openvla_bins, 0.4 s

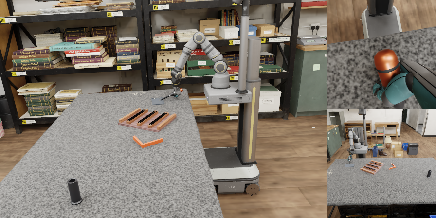R 91 -116 2255, -33 33 88, 46 87 -15, 0, tips 13 31 102, 17 37 103, 5 37 101. Base. Camera 743, -6 -93 -36

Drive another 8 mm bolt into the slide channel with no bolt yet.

121 129 127 128 128 128 0 128 128 128 128 128 128 128 128 128 128 128 128
